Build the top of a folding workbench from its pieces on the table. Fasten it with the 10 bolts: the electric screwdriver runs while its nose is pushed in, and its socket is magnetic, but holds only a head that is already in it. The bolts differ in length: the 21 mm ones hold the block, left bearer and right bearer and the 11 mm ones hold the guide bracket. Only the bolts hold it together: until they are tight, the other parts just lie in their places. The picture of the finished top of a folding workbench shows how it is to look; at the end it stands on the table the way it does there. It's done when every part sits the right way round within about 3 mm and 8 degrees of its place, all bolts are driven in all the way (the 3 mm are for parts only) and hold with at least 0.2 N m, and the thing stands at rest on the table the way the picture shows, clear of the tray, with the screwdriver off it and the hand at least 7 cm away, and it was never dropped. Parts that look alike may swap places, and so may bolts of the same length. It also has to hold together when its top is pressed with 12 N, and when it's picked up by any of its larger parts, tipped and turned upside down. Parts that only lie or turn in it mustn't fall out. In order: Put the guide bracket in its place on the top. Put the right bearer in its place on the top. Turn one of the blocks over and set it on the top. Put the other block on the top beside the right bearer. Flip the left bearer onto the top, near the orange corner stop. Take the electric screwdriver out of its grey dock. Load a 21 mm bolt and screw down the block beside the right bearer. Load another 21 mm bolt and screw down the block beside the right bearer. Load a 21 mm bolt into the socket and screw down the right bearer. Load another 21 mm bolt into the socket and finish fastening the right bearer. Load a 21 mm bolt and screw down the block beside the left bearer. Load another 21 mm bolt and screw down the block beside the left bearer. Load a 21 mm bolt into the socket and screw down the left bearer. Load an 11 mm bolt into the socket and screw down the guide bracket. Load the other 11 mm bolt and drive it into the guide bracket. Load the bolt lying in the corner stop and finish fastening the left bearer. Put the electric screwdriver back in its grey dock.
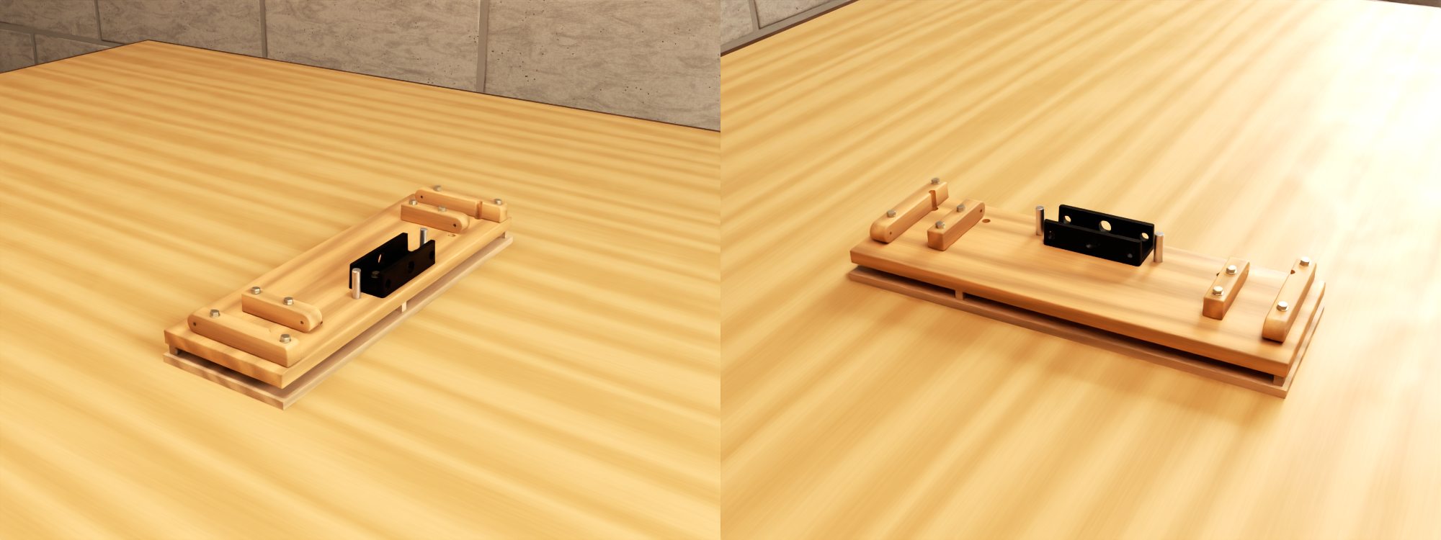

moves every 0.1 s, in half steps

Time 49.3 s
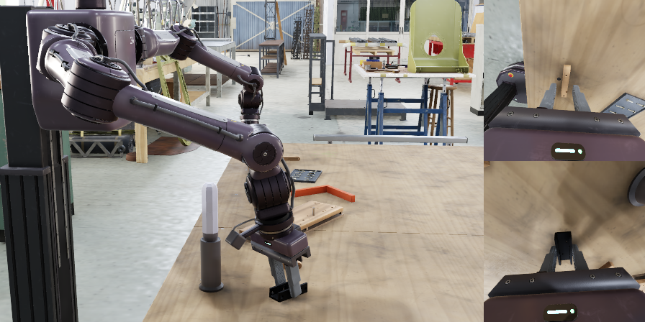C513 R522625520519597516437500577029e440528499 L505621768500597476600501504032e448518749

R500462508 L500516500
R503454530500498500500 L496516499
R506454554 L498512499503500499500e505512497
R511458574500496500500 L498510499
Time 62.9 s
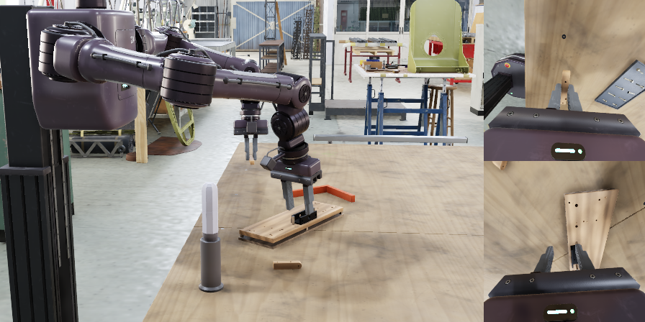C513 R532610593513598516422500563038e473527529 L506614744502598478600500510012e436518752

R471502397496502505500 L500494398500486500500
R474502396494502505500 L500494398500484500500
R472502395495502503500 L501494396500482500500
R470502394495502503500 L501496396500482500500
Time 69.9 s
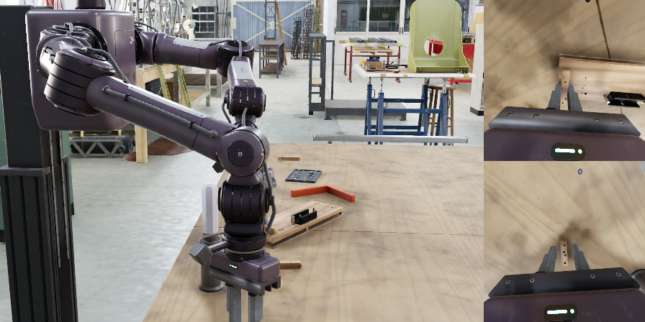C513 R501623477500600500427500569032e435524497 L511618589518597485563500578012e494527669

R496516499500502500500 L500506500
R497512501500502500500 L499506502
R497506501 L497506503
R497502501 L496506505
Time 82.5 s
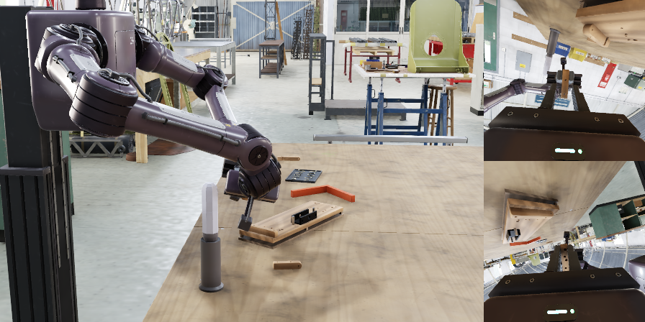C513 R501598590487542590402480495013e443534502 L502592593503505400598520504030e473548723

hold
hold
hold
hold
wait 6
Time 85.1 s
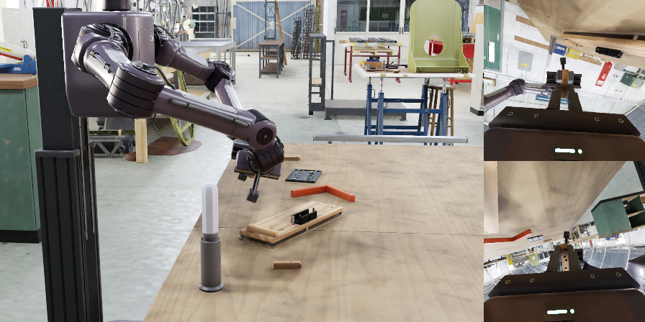C513 R506598640487542590402480495013e447534552 L507592643503506400598520504012e478548774

hold
hold
hold
hold
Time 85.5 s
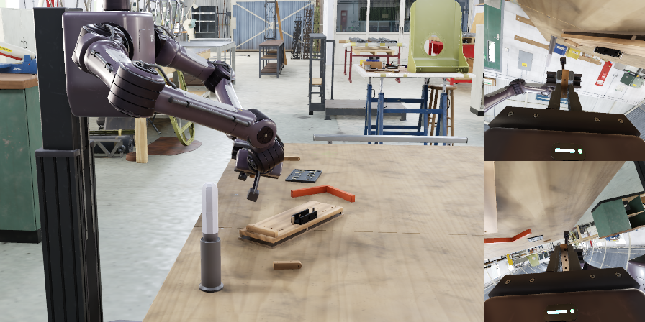C513 R506598641487542590402480495013e447534553 L507592644503505400598520504012e478548774

hold
hold
hold
hold
R497498501
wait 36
R499498502500500500517
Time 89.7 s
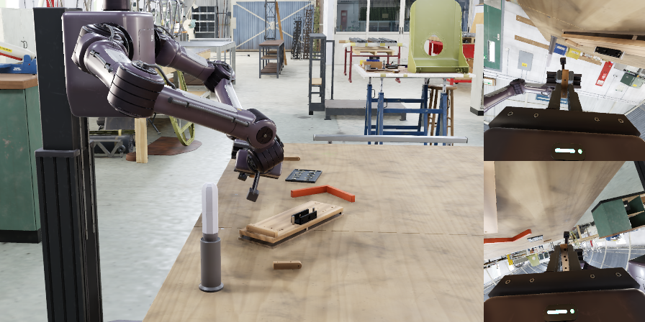C513 R506598641487542590402480495013e447534552 L507592643503505400598520504012e478548774

hold
hold
hold
hold
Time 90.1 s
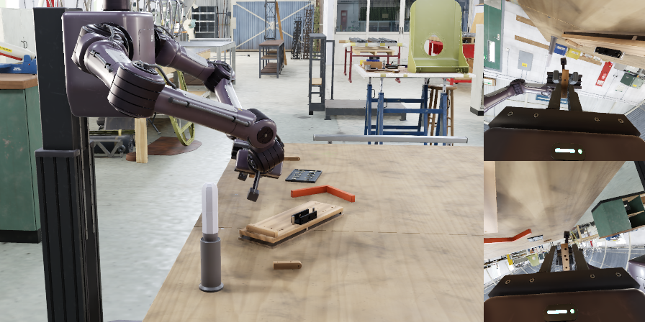C513 R506598641487542590402480495030e447534553 L507592643503505400598520504012e478548774

L499498502
hold
R500492487
R503484471
R506480454
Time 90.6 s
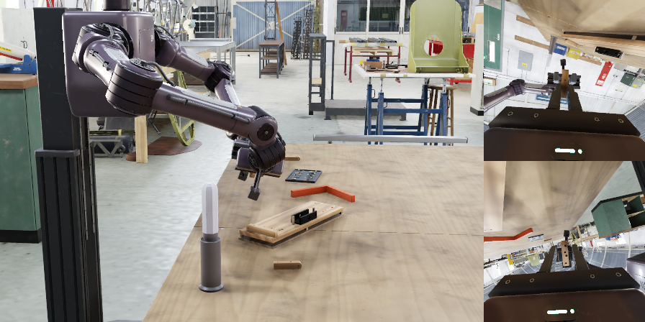C513 R507596637487542590402480495030e446533552 L507592644503505400598520504012e478548774

R509480438499498497500
R513488423492492485500 L511504499502498494500
R514502412486486471505 L526510498507498485500
R516512415479478460500 L535512496516498469500
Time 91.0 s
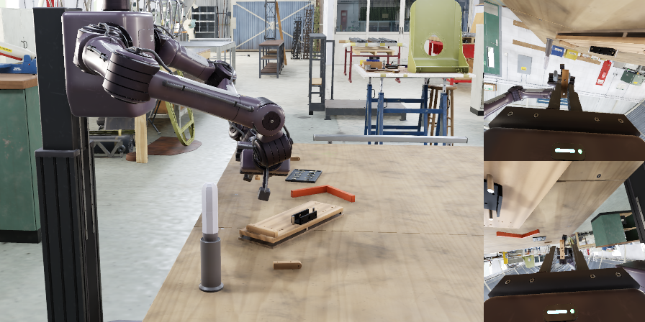C513 R509595621488549587401492491030e445527550 L510593643505507400599514506012e479547773

R516518421472470454500 L535512496522498455500
R515520425469466451500 L532512497530500442500
R515520425469462451505 L528512498535502435500e530454484
R515522425468458455505 L526510498537506434500
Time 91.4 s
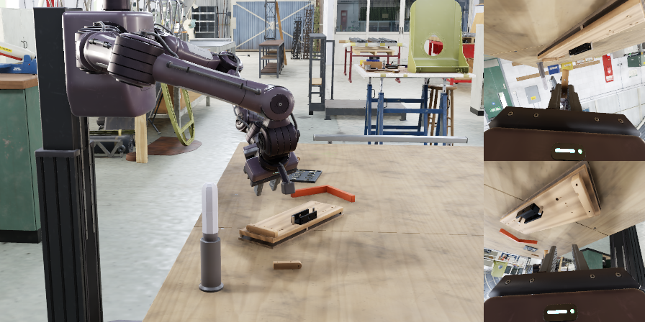C513 R513600601490573568412525461030e448519551 L518597642512527405594465502012e484540770

R516522428467456456505 L528510496539510435500
R516520428468454461497e517470512 L530512499541514435500
R515518425467452465500 L529512501542518438500e531450466
R515518425466450467500 L528510498544520440500
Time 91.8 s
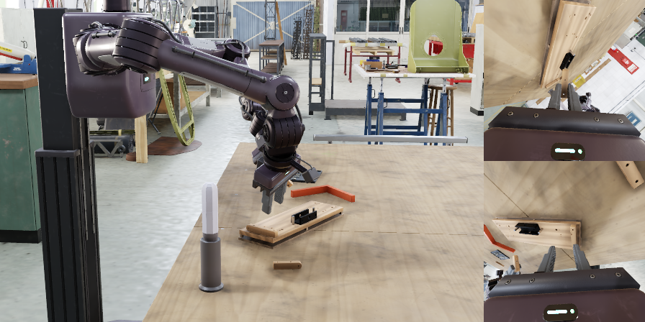C513 R517604586493588547437533430035e450513552 L524599641519545413569431479012e490530764

R514518427467448471500 L530510497545522443500
R514520427465446477500e519498512 L528514498546526445500
R516520428465446479500 L528512498548530448500e526444437
R517524426465448483500e520506510 L528512498549534450500
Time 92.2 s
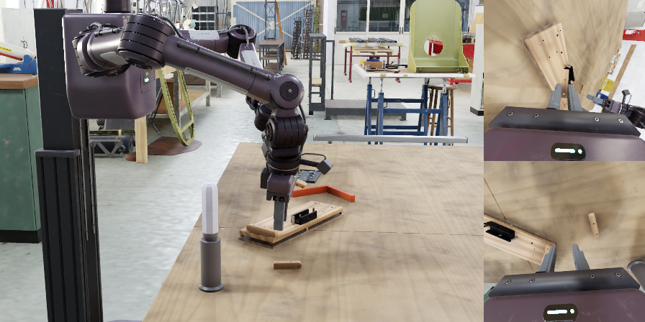C513 R521609567497598517482516403032e453511554 L532603640527565429521424438012e496518753

R517528426468450488500 L530510499548536452500e517454430
R511538436475462492500e518524510 L528514498549538457500e511476436
R507540452485478495500 L525516499550540461500e509484431
R505534470492488498500 L528512498551542463500e506482426
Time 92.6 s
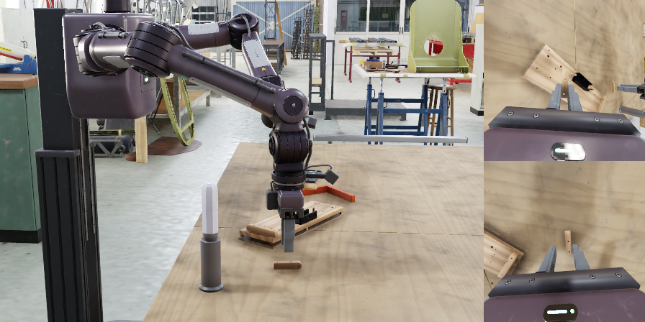C513 R523618553499600501507501400032e455514555 L539606639532579448476453415012e499509738

R500530487 L526516498552544466500e504488420
R499518497 L526518498551542472500e501500423
L525524499544540478500e500518431
R497498503 L519530500534530485500
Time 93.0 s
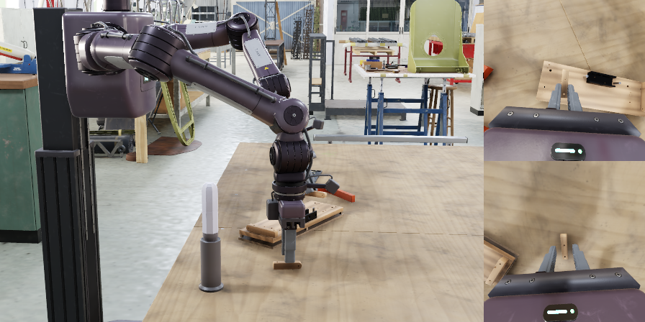C513 R523621552500600500508500400032e457516557 L545611638536587467443492418012e499509722

L513530500522520490500e498530460
L506526500510510495500
L499520502e501530496
Re507504504 L497510503
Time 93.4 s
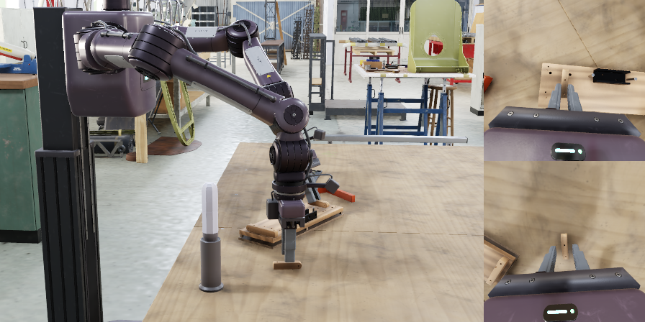C513 R523621552500600500508500400032e457516557 L547617638536589471437500422012e499514718

hold
hold
hold
L497498501
hold
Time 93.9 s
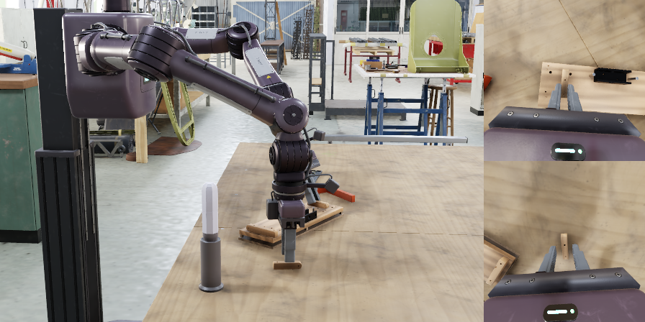C513 R523621552500600500508500400032e457516556 L547617638536589471438500422012e499515718

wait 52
R497498501
R497506501498502499500 L497500501
R496514499 L496500499498502499500
R496516499 L498502499
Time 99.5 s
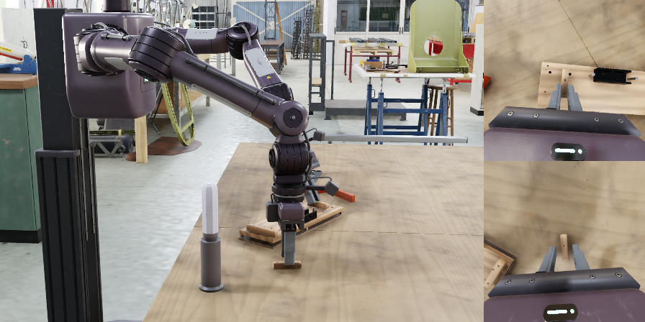C513 R523623552500600500507500400032e457517557 L546617637536588470437500422012e499516718

R497514501500502500500 L497504501
R497510503 L497506501
R497508503 L499506502
L499506502
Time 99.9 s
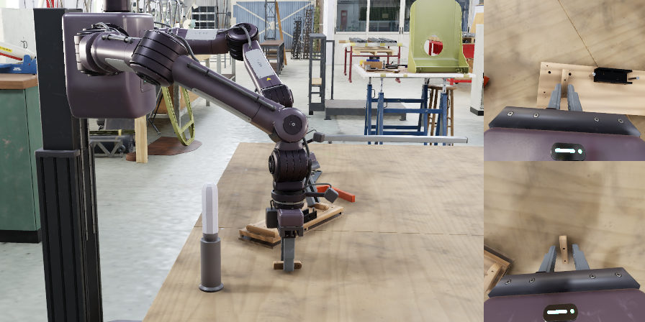C513 R523626552500600500507500400032e458519557 L546618637537588470437500422012e499516718

hold
R498498499
R498498499500500500468
hold
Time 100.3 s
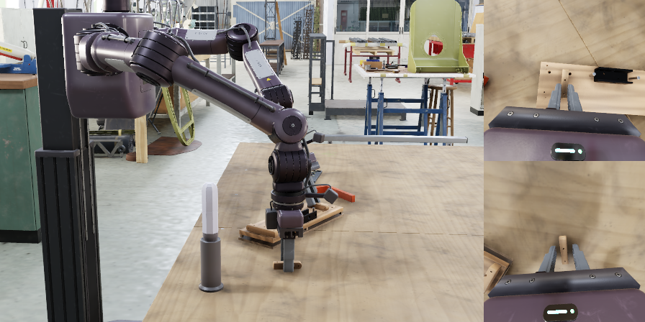C513 R523626552500600500507500400032e458519557 L546619637536588470437500422012e499517718

hold
hold
hold
hold
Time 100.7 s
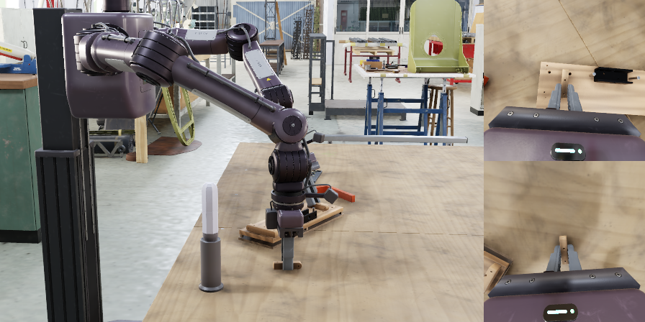C513 R523626552500600500507500400012e458519557 L546619637536588470437500422012e499517718

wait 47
L499504502500500500514
hold
hold
hold
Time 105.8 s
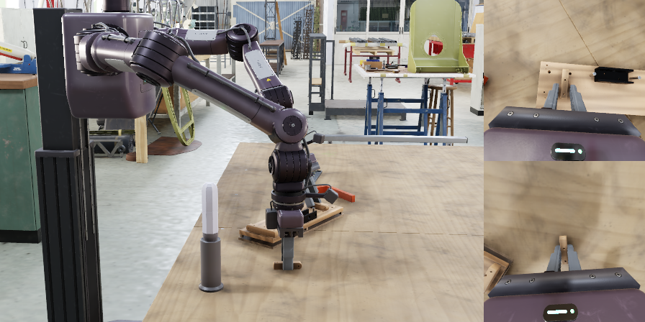C513 R523626552499600500507500400012e458519557 L546619637536588470437500422022e499517718

hold
hold
L497494503
R497486503 L497484503
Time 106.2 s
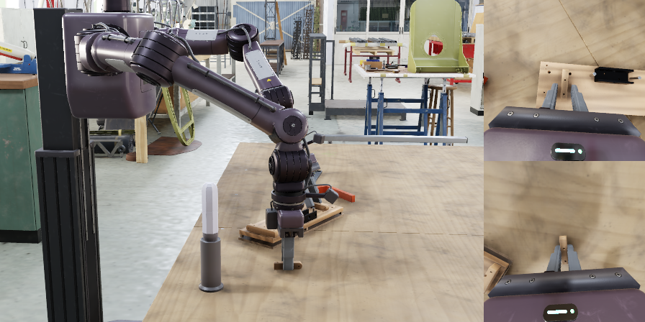C513 R523626552499600500507500400012e458519557 L546619637536588470437500422026e499517718

R496470505 L499470504
R494456521500508500500 L497460518
R491450541500516500500 L495456538
R489454562500528500500 L492466567501498503500
